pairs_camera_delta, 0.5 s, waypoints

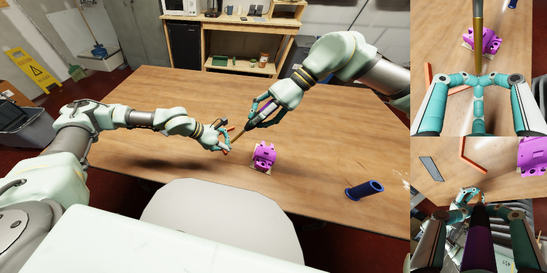R 165 -52 454, -54 59 60, 33 81 -49, 25, tips 0 -19 145, 19 11 145, -17 9 145. L 93 38 552, 76 36 54, 39 41 -83, 0, tips 0 8 131, 7 -4 131, -6 -4 131. Base. Camera 557, 0 -63 -78

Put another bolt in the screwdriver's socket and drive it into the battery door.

R: position x=-4 y=+3 z=+3 rotation rx=-10.0 ry=+11.9 rz=+12.8 grip=-15 thumb thumb_x=+2 thumb_y=+23 thumb_z=-13 index index_x=-34 index_y=-19 index_z=-26 middle middle_x=+30 middle_y=-13 middle_z=-20 | L: position x=-1 y=+0 z=-1 thumb thumb_x=+0 thumb_y=-1 thumb_z=-1 index index_x=-3 index_y=+2 index_z=-2 middle middle_x=+3 middle_y=+2 middle_z=-2 | base forward=+0 left=+0 turn_left=+0.0
